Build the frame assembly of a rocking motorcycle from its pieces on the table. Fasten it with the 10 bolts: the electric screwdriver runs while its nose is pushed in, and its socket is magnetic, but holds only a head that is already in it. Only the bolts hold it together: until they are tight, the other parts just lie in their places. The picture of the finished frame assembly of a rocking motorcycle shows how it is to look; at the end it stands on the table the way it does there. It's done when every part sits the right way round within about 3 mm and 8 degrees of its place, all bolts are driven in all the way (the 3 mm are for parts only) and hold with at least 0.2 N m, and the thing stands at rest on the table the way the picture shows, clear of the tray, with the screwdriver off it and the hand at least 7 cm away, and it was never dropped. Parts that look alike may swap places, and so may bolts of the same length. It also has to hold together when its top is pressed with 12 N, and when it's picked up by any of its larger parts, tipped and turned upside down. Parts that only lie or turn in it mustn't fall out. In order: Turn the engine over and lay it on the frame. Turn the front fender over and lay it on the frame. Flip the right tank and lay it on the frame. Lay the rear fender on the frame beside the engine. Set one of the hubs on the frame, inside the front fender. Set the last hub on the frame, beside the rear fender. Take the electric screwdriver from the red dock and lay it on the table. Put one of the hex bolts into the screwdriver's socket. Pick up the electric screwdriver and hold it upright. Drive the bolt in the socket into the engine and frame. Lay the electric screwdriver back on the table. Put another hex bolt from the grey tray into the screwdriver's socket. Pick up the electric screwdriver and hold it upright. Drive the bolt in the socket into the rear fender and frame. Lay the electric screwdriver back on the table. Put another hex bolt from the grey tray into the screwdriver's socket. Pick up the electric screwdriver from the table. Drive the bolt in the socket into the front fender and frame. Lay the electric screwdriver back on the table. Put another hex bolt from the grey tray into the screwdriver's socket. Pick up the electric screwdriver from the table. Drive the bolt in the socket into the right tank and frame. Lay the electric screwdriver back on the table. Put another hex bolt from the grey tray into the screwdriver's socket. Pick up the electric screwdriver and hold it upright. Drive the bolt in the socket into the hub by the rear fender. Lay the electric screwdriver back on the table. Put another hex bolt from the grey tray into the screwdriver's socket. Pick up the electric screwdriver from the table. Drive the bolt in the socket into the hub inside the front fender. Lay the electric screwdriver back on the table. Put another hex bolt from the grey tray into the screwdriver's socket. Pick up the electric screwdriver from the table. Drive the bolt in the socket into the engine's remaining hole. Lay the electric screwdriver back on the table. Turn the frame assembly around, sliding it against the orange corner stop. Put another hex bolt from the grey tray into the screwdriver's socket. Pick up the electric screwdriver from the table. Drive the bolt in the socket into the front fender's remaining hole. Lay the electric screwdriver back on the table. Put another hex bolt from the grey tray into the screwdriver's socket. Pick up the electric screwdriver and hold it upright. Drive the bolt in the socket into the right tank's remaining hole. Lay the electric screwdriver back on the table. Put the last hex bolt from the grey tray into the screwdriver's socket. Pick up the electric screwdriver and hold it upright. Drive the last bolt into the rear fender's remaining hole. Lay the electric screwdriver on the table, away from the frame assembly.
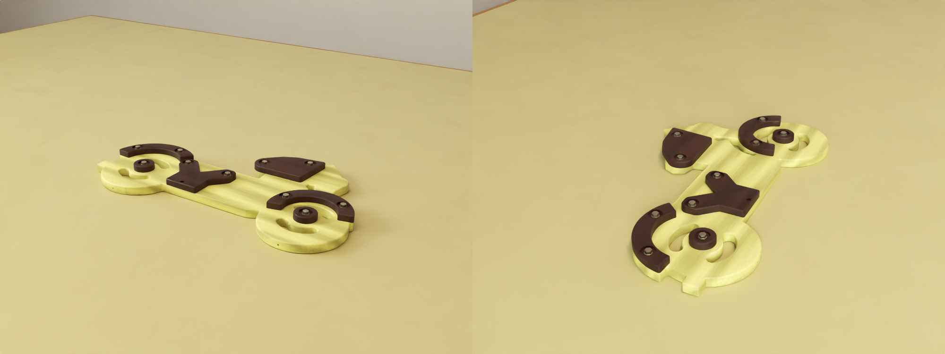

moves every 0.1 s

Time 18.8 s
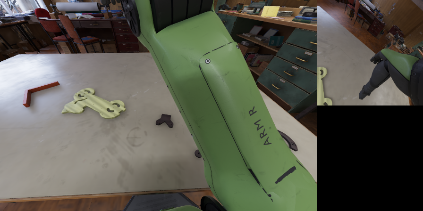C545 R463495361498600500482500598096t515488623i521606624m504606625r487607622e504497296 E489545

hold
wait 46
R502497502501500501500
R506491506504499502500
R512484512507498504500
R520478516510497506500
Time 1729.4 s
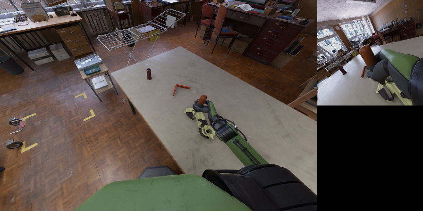C554 R558624344430544557558488581004t515545622i524565624m506561623r490544557e607605231 E495554

hold
hold
hold
hold
hold
Rt498518492
hold
hold
hold
Rt498519491
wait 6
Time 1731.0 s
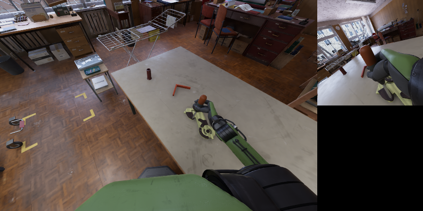C554 R558624344430544557558488581004t515545622i524565624m506561623r490544557e607605231 E495554

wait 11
R500499500
R499498500
R499496500
hold
R500497501
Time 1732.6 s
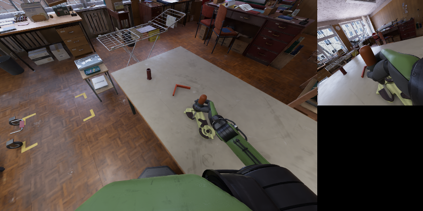C554 R558623344430544556558488581004t515545622i524565624m506561623r490544557e608605231 E495554

hold
hold
R499500500
R499501499
R499501499
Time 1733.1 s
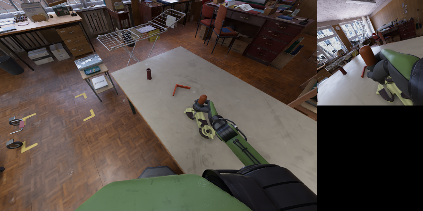C554 R558624344430544557558488581004t515545622i524565624m506561623r490544557e607605231 E495554

R500501500500500499500
R500501500
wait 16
Ri500495498
hold
Rt497518492
Ri500497500
hold
hold
hold
Rt498519491i500495499
hold
hold
Ri499496499
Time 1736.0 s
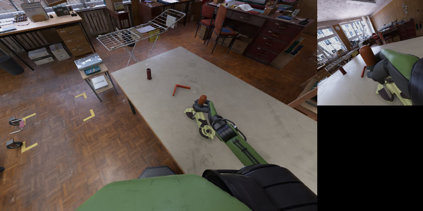C554 R558624344430544557558487581003t515545622i525565623m506561623r490544557e607605231 E495554

R500498500
R500496501
R499496501
R498497500
hold
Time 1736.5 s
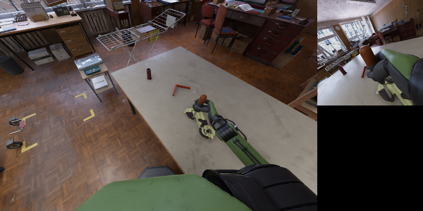C554 R558623344430544557558487581003t515545622i524564623m506561623r490544557e607605231 E495554

hold
hold
hold
hold
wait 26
R500500499
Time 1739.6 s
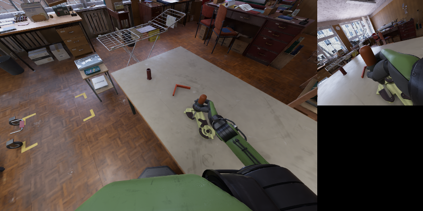C554 R558623344430544557558487581003t515545622i524564623m506561623r490544557e607605231 E495554

hold
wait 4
R499498500
R499500499
R500502499
R500503499
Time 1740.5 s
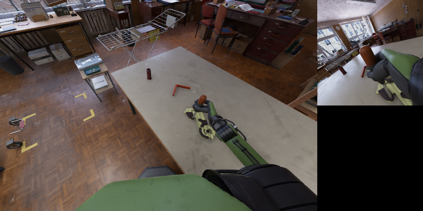C554 R558624344430544557558487581003t515545622i524564623m506561623r490544557e607605231 E495554

hold
hold
hold
hold
hold
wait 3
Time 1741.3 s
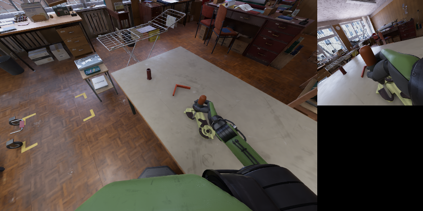C554 R558624344431544557558487581003t515545622i524564623m506561623r490544557e607606231 E495554

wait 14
Ri500497500
hold
hold
Ri500496499
R500499501
R500497501
R500496501
hold
hold
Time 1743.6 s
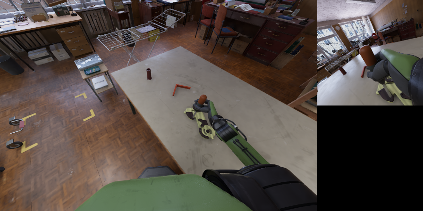C554 R558623344430544557558488581003t515545622i524565624m506561623r490544557e607605231 E495554

hold
R499499500
hold
R499499500500500500500
hold
hold
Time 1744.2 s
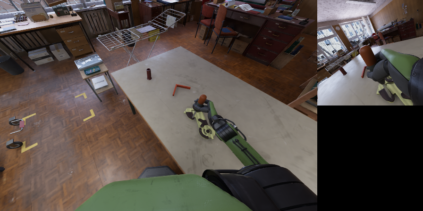C554 R557623344430544557558487581003t515545622i524565623m506561623r490544557e607606231 E495554

hold
hold
hold
hold
Rt499519491
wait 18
Ri499496499
hold
hold
hold
hold
hold
R500499499
R501500499
hold
R500501500
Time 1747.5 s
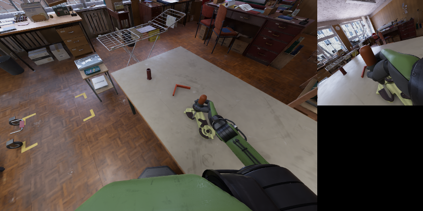C554 R558623344430544557558488581003t515545622i524565623m506561623r490544557e607605231 E495554

R500502500
hold
hold
R499499499
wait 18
Rm499491495
hold
hold
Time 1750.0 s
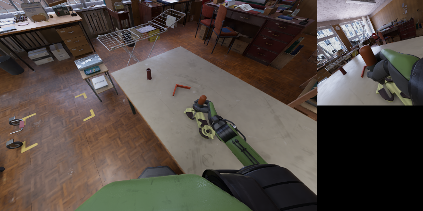C554 R558624344430544557558488581003t515545622i524565623m506561623r490544557e607606230 E495554

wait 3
R500500500
R500502500
R500504500
R500505499
R500506499500501500500
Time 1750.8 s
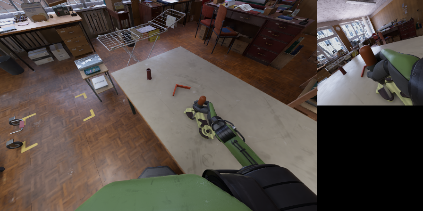C554 R558626344430544557558487581003t515545622i524565623m506561623r490544557e605607230 E495554

R500507499
Rt498519491
hold
R501504501
R501505500
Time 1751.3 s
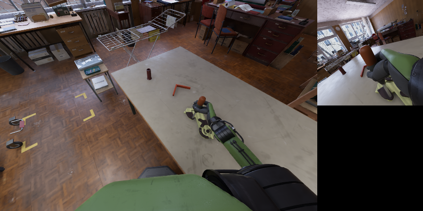C554 R558627344431544558558487580003t515545622i524565623m506561623r490544557e604608230 E495554

R501505500
R501505500
hold
R501505500
R501505500
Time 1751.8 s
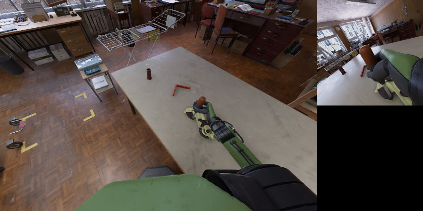C554 R558627344431544558558486580003t515545622i524565623m506561623r490544557e604609230 E495554

hold
R501506500
hold
hold
R502506501499501501500
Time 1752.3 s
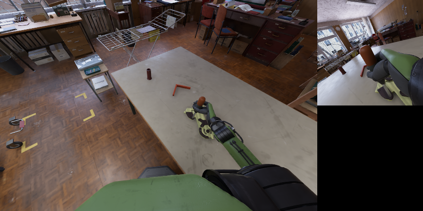C554 R557627344431544558558486580003t515545622i524565623m506561623r490544557e604609230 E495554

hold
hold
R501505500m500492496
hold
R501506500
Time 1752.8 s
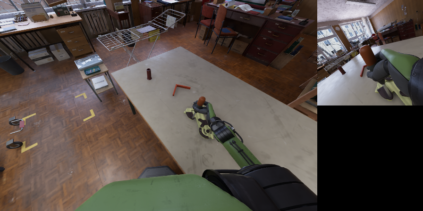C554 R558627344431544558558486580003t515545622i524565623m506561623r490544557e604609230 E495554

hold
hold
hold
hold
hold
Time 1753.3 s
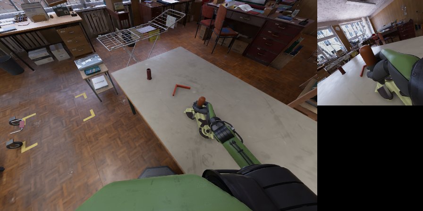C554 R558627344431544558558486580003t515545622i524565623m506561623r490544557e603609230 E495554

hold
R501506500
hold
Ri500497500
R502506501
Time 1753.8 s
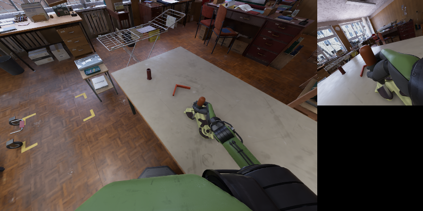C554 R557628344431544558558486580003t515545622i524565624m506561623r490544557e603609230 E495554

hold
R501506500i499495499
R501506500
hold
hold
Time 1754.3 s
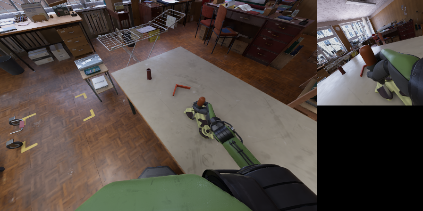C554 R558628344431544558558486580003t515545622i524565624m506561623r490544557e603609230 E495554

hold
R501507500
Rt497519491
R502506500499501501500
R502506501
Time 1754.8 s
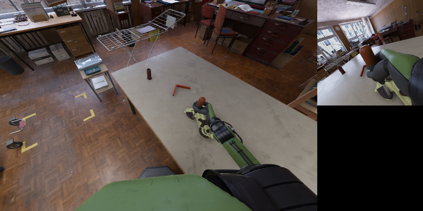C554 R558628344431544558559486580003t515545622i524565624m506561623r490544557e603609230 E495554

Rt497518491
R501507500
hold
hold
hold
